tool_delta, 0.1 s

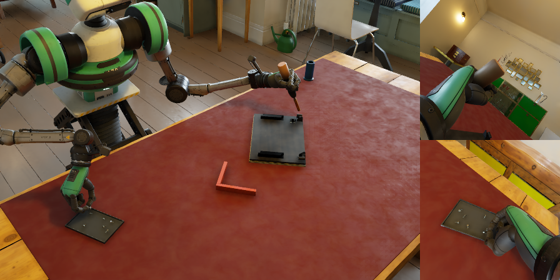R -375 938 959, 25 96 -9, -51 5 -86, 0, tips 17 38 106, 19 51 108, 7 43 70, -10 41 62, -21 40 56. L 298 747 1402, 14 -4 -99, -90 42 -14, 0, tips 14 -47 121, 23 -44 123, 5 -46 123, -9 -34 66, -21 -35 66. Base. Camera 1720, 0 58 82, 100 0 0

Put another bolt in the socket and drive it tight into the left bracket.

R522477495512508492500t500501499i500498499m500500500r500500500l500500500 L520513516493501498500t503480490i494513493m500511493r500497494l500496493 B500500500
